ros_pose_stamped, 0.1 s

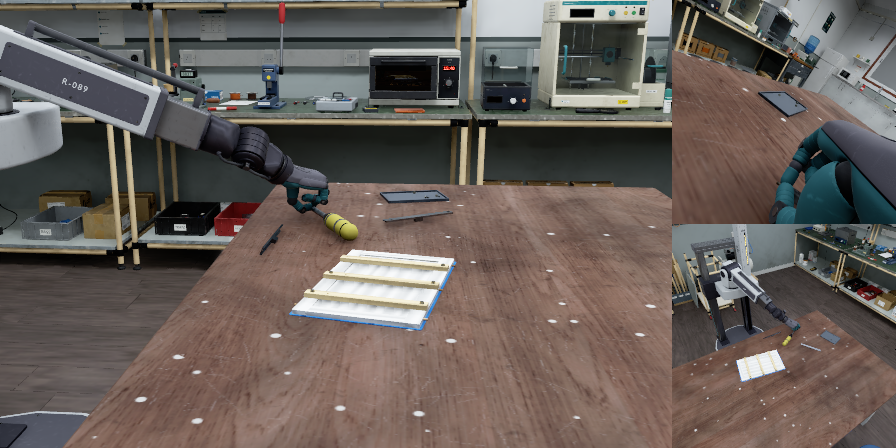R 632 292 770, 13 28 -95, 82 50 26, 0, tips 18 43 103, 20 54 102, 7 32 70, -8 29 64, -17 31 57. Base. Camera 816 -1271 1165, -8 96 -26, 100 8 0
pose: {position: {x: 0.6315, y: 0.2920, z: 0.7702}, orientation: {x: -0.473, y: -0.867, z: -0.157, w: 0.012}}
gripper: {position: 0.0000}
thumb: {thumb_x: 0.0180, thumb_y: 0.0433, thumb_z: 0.1028}
index: {index_x: 0.0200, index_y: 0.0540, index_z: 0.1023}
middle: {middle_x: 0.0068, middle_y: 0.0323, middle_z: 0.0700}
ring: {ring_x: -0.0080, ring_y: 0.0288, ring_z: 0.0645}
little: {little_x: -0.0167, little_y: 0.0308, little_z: 0.0570}
base: {forward: 0.0000, left: 0.0000, turn_left: 0.000}

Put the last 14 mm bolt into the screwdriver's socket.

pose: {position: {x: 0.6323, y: 0.2924, z: 0.7695}, orientation: {x: -0.466, y: -0.863, z: -0.195, w: -0.010}}
thumb: {thumb_x: 0.0183, thumb_y: 0.0485, thumb_z: 0.0992}
index: {index_x: 0.0208, index_y: 0.0493, index_z: 0.0992}
middle: {middle_x: 0.0068, middle_y: 0.0323, middle_z: 0.0699}
ring: {ring_x: -0.0079, ring_y: 0.0287, ring_z: 0.0631}
little: {little_x: -0.0158, little_y: 0.0309, little_z: 0.0577}
